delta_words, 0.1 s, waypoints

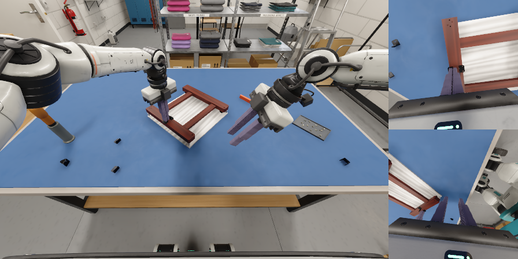R 128 356 283, -46 89 0, 1 1 -100, 34. L -131 443 462, 0 100 -1, 67 1 75, 1. Base. Camera 524, 0 75 66, 100 0 0

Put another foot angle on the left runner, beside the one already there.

R right 0 tipaway 0 L down 1 near 1 tipaway 0 close 1
